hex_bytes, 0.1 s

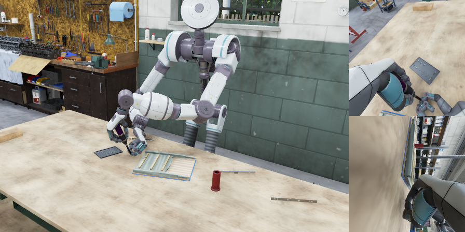R -239 831 1671, -57 55 -61, 68 -10 -73, 0, tips 25 50 133, 28 66 135, 9 55 83. L -281 708 1637, 33 90 27, 87 -40 28, 24, tips 21 -30 152, 33 -74 154, 9 -75 154. Base. Camera 1608, 1 33 94, 100 -3 0

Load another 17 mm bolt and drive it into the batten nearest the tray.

800800800800800800FF08008008008008008008008008007FD8007DF7F880775DEDF800800800800800800800800800800800800
